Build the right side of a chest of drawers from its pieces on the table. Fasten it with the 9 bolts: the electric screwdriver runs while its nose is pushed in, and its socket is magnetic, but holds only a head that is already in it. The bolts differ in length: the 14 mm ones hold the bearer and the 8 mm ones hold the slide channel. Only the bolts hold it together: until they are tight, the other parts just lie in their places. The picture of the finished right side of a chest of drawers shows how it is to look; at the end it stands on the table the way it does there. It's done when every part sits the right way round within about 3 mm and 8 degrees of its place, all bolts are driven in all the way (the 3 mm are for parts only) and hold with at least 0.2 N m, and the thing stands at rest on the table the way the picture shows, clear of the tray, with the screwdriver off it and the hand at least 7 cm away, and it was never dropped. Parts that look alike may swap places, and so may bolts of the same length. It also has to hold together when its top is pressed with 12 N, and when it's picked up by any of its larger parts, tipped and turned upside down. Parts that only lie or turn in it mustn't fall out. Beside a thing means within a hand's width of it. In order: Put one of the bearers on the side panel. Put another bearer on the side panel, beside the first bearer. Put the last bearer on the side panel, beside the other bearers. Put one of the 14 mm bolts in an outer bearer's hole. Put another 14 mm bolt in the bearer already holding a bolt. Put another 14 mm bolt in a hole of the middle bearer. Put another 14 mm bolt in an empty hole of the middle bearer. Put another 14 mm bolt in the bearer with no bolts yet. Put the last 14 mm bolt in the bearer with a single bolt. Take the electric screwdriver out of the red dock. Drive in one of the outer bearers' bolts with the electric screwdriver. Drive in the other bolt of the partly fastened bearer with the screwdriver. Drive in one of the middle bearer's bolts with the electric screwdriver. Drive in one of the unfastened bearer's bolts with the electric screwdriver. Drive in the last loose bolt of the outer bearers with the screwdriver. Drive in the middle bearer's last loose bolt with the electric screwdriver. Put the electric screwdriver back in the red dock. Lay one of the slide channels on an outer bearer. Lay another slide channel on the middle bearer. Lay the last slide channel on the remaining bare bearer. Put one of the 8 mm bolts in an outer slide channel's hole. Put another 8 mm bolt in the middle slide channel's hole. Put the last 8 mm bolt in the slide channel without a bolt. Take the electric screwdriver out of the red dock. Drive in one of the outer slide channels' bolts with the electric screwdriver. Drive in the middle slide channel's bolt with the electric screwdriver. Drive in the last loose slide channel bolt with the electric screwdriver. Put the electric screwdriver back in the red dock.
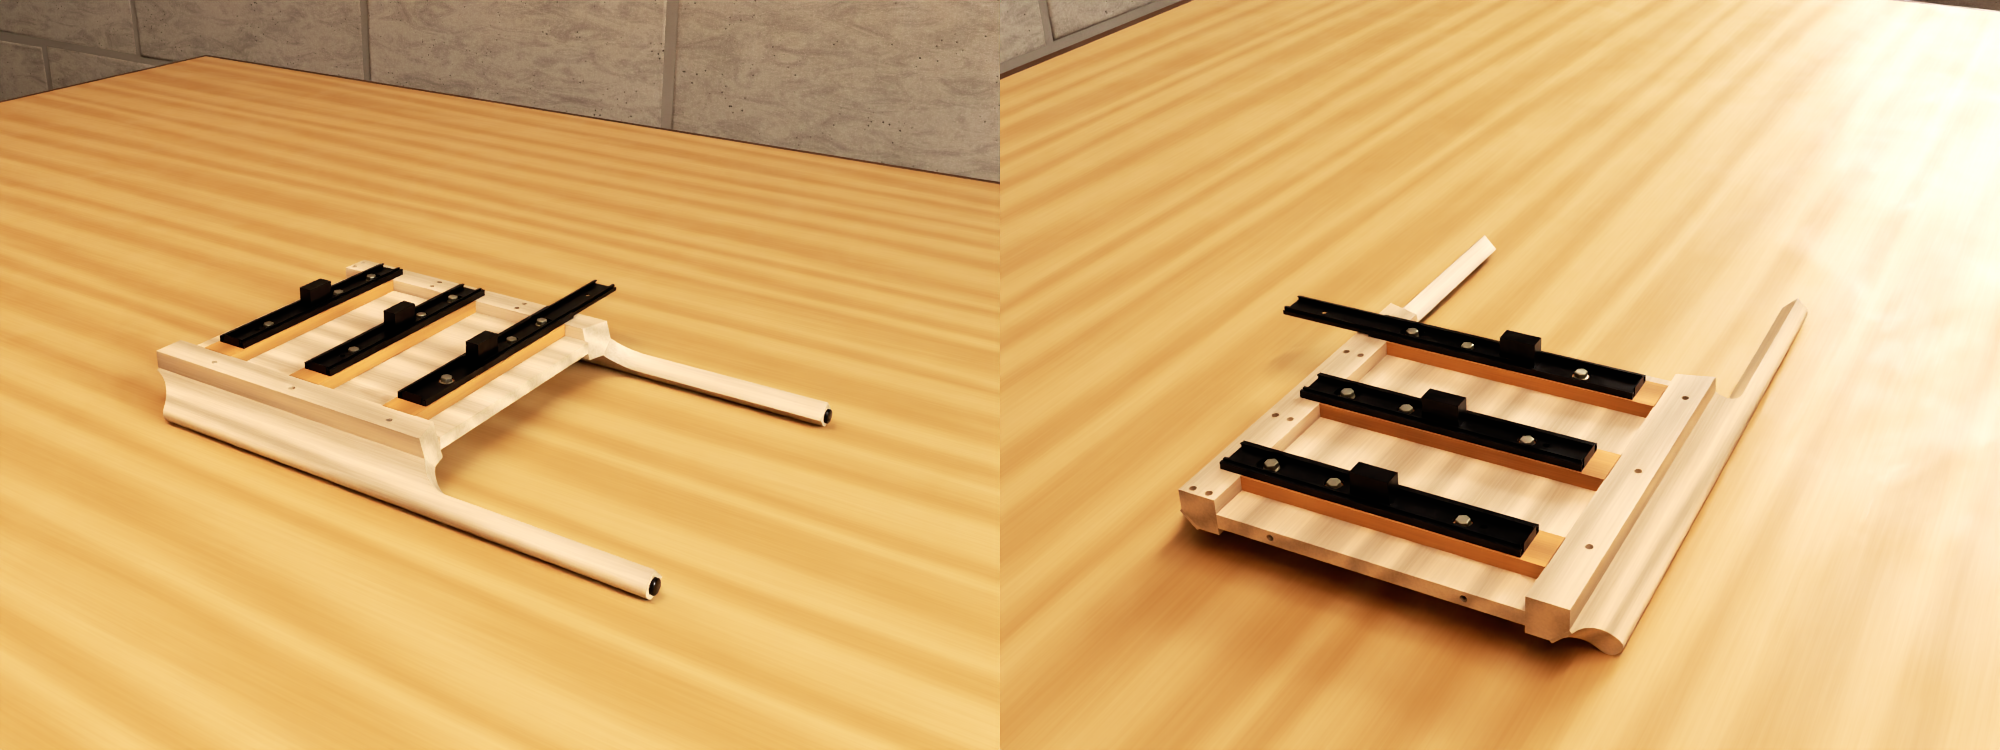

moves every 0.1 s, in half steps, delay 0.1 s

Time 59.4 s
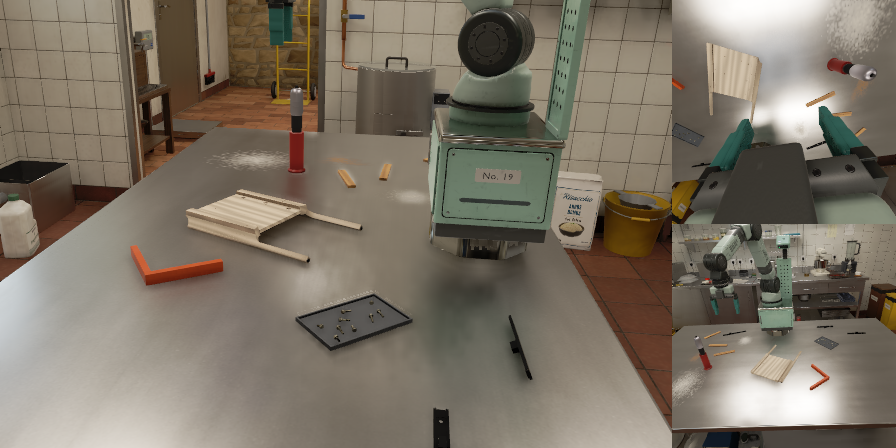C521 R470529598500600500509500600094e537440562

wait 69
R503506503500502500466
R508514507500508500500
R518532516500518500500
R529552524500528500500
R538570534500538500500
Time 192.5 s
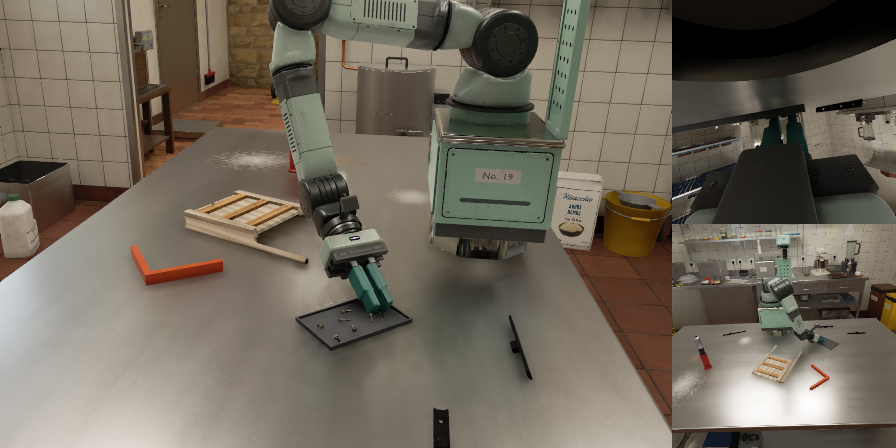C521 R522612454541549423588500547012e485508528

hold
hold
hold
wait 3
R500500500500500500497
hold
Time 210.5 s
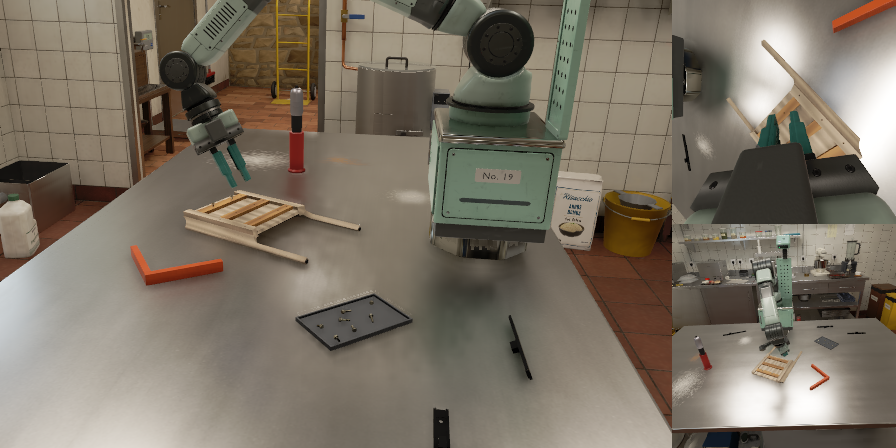C521 R459588528548586481415540466026e491484548

R553494398536546473500
R554496396538544474500
R554502401540542475500
R559506401544542475500
R560510401546540475500
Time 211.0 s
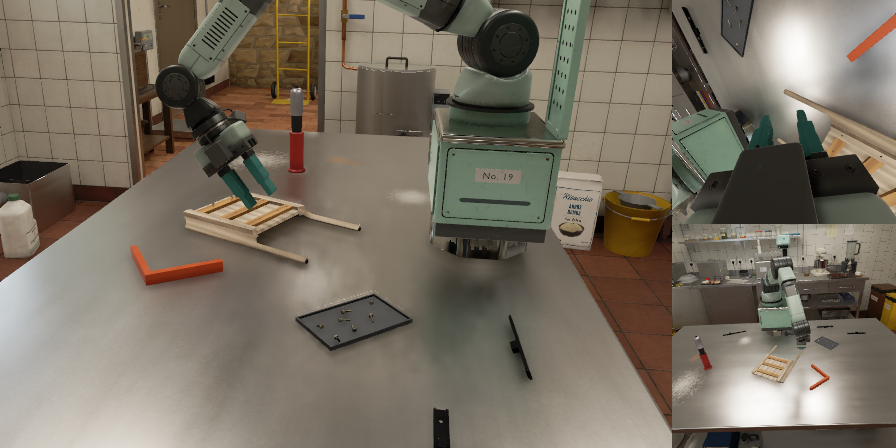C521 R473588501561578488424562518036e493483526

R560514408547538478500
R558516409549536480500
R558520407552534484500
R557526411553530486500
R558534409555530487500
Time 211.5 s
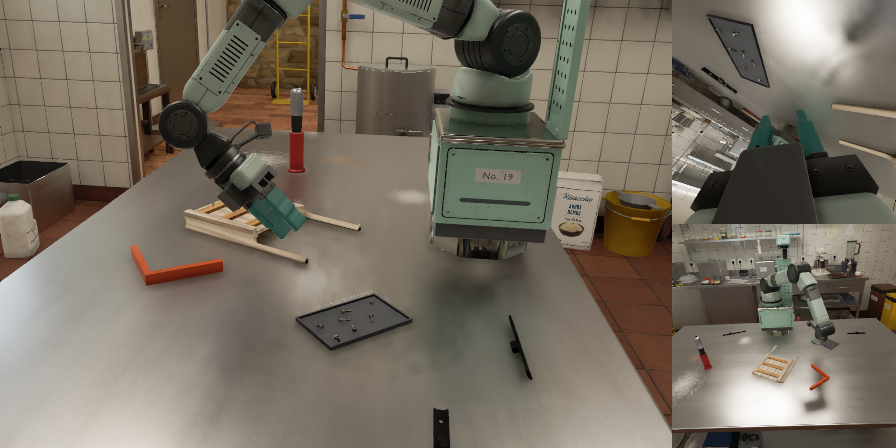C521 R489592476572570500449553567036e497491503

R557540415556530490500
R558544418555528492500
R557550426554524493500
R552552434549520496500
R537542455535516499500
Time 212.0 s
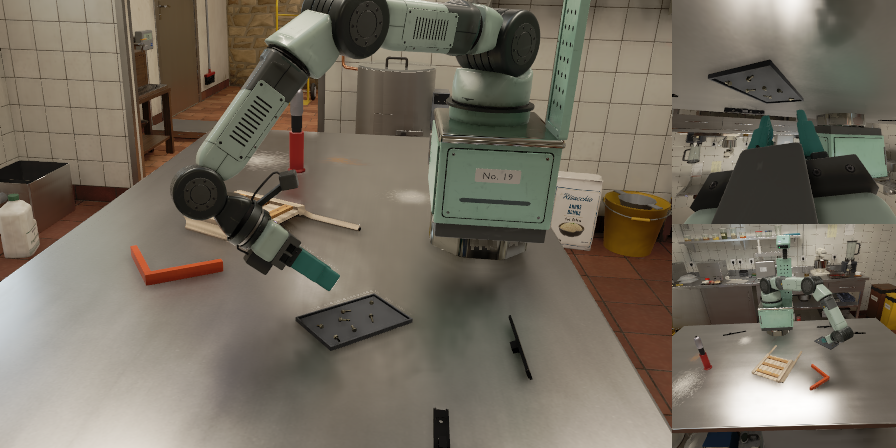C521 R504603455579560515471515595036e505510483

R525530469524510499500
R510514485513506501500
R505506493
hold
hold
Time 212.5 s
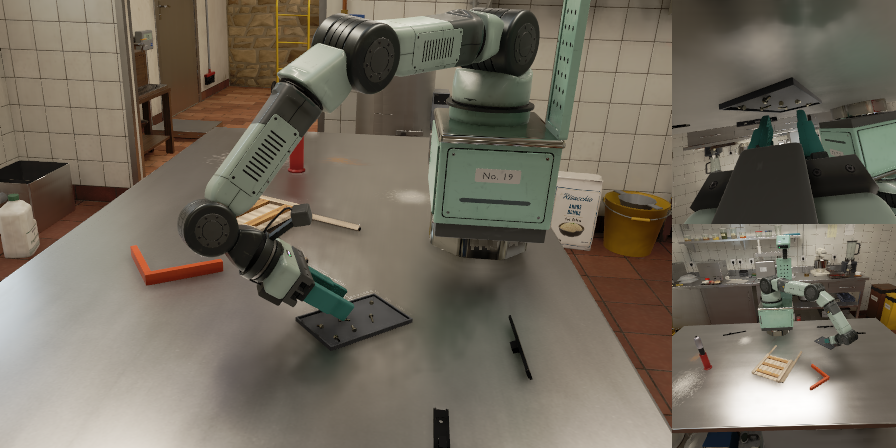C521 R508609449580557519477499597036e509522477

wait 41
R500500500500500500495
hold
R500502500
R500502500501502498495
R500504500501504498495
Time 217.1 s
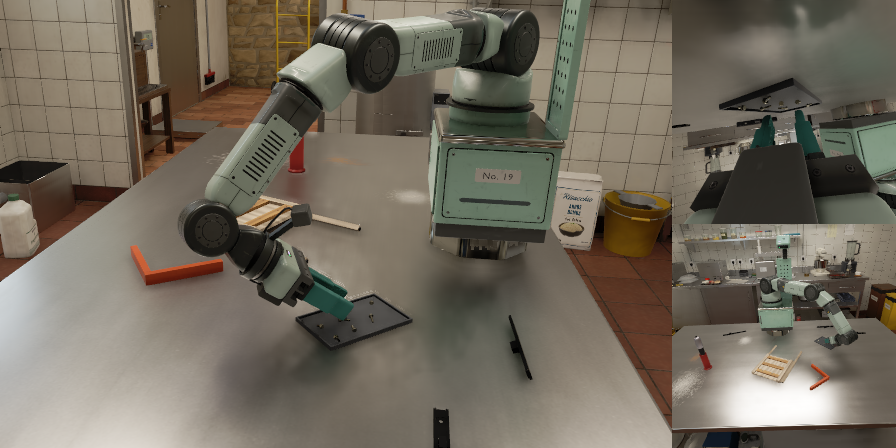C521 R508609449580557519478500597029e509521478

R502504501500504500495
R502504501500502500495
R500502500500502500495
R499504502500502500495
R499506502500502500495
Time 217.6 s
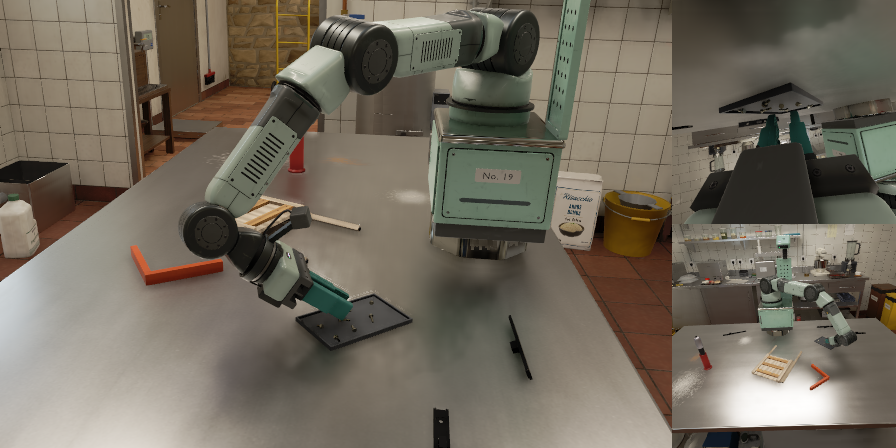C521 R509610450581557516480500598016e509522478

R502510501500502500496
R500512500
R500512500
R500508500
R502506501
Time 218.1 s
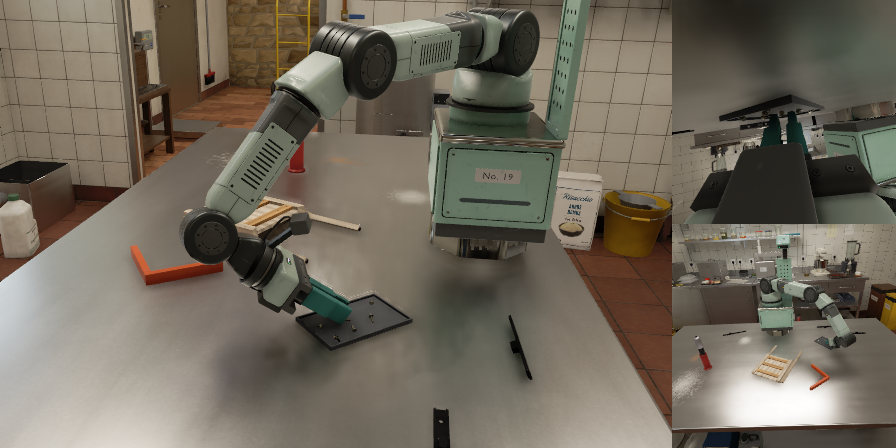C521 R509612450581557516481500598012e509524479

R500504500
R500504500
R500500500
hold
hold
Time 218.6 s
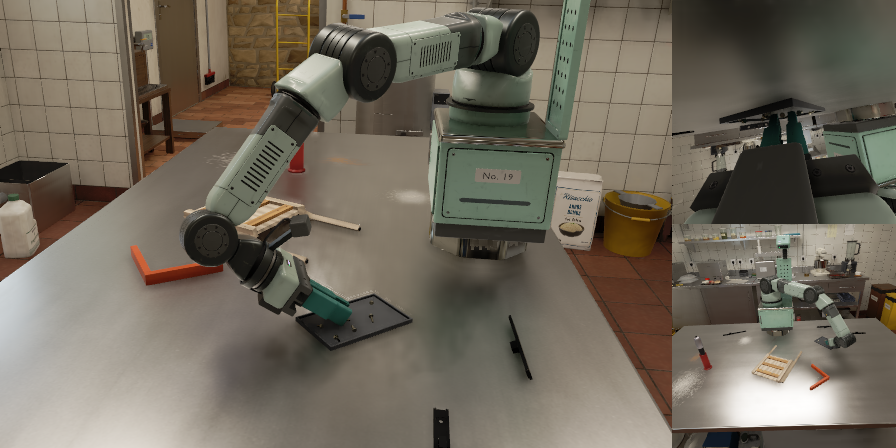C521 R509613450581557516481500598012e509525479

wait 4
R499500502500500500497
R499500502500500500508
hold
R500500500500500500497
hold
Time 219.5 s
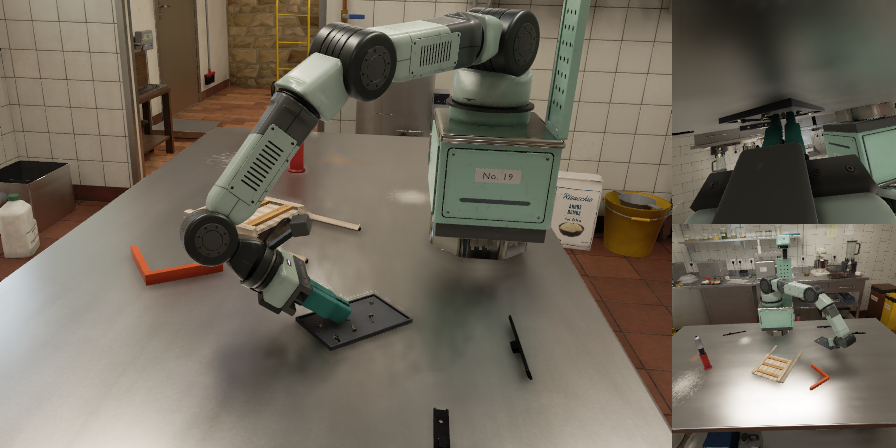C521 R509613450581557516481500598009e508525479

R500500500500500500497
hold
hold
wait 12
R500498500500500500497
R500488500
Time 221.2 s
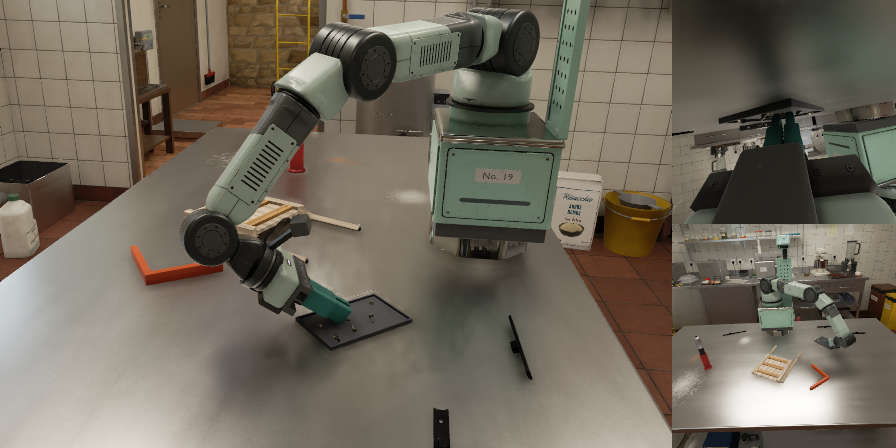C521 R509613450581557516481500598007e508525479

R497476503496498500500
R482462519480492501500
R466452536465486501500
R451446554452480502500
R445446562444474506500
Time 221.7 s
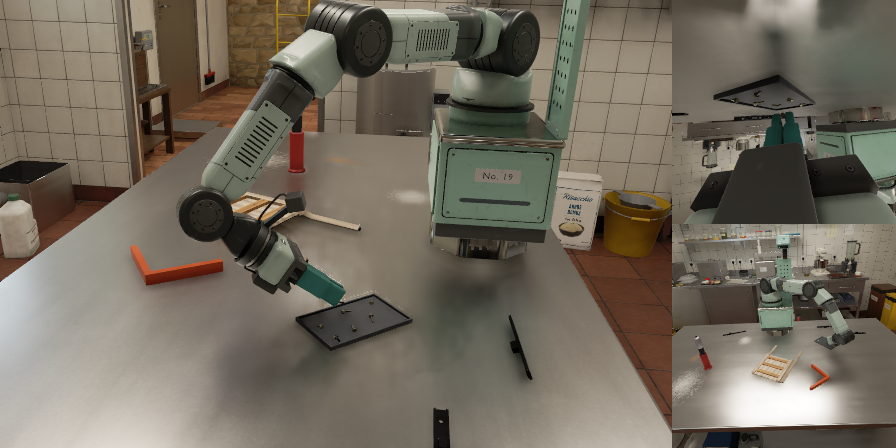C521 R505605454580559512476512596006e506514482

R442452572441470509500
R445458575441468509505
R445464579442468511500
R442466580442466516500
R442472580443462518500
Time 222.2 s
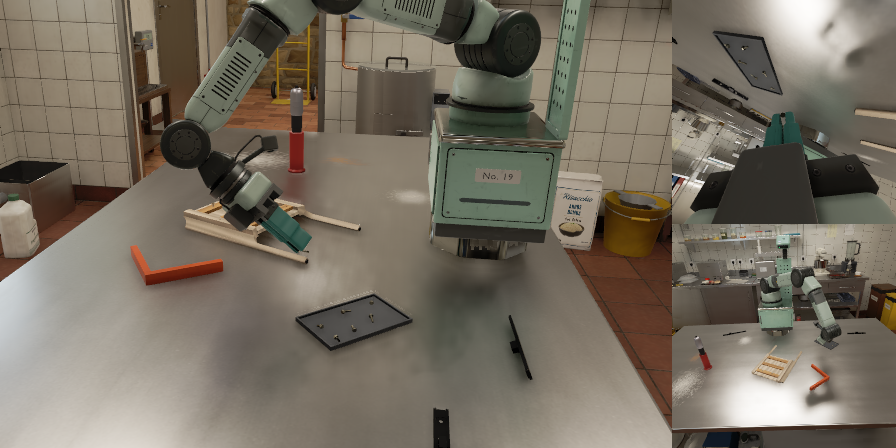C521 R490593472574567498451555568006e497495501

R445478579445460519500
R444484581447458520500e485472576
R444490583448458523500
R447496585452456524500
R445498590453454527500
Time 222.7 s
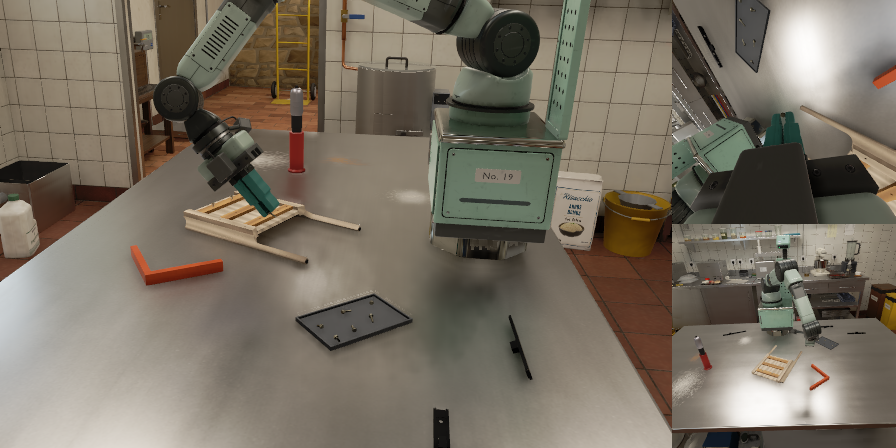C521 R476588493564576487425565513006e492486522

R448504589457452528500
R448508593459450529500
R450516594460450530500
R453522591465450529500
R457528597467448530500
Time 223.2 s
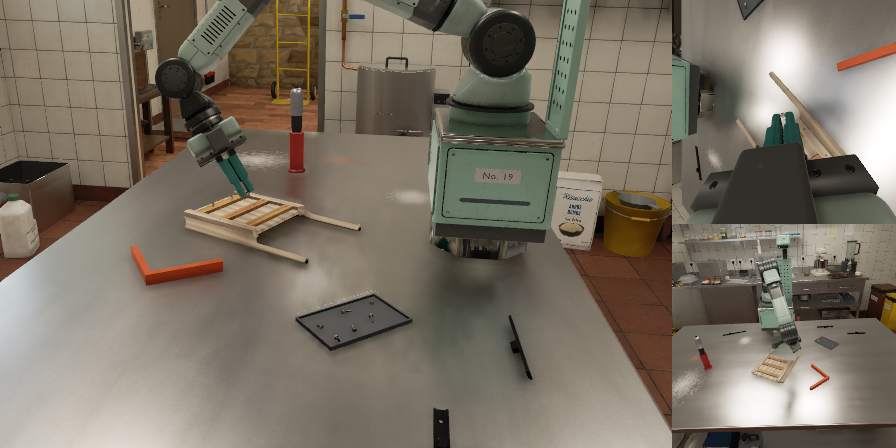C521 R462589517551583480419539456006e490485544

R461530592469448529500
R466536586474452526500
R470538570480458522500
R478532549487470516500e498526527
R487520527494482510500
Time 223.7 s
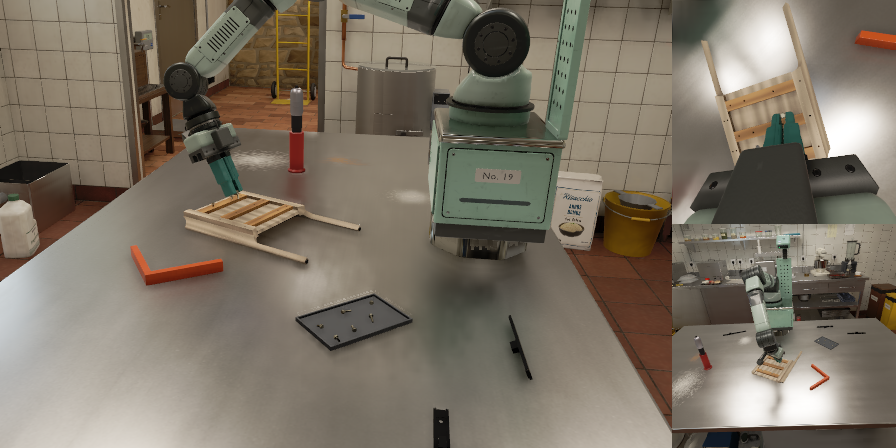C521 R452598540540589478442505418006e490493562

R493510512498492506500
hold
hold
hold
hold
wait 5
